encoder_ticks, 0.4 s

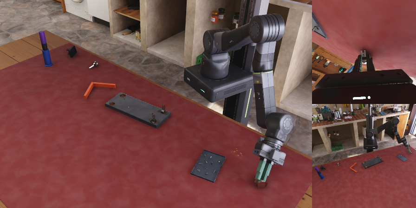R joints -76 66 85 -105 35 102, 327 632 23, 66 37 -65, -74 46 -49, 13. Torso joints 438. Base. Camera 1085 1167 971, -40 -70 -59, -87 50 0
1185,2800,3011,859,2441,3204,13,438,0,0,2048

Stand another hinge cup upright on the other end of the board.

1185,2795,3014,862,2440,3200,0,438,0,0,2048
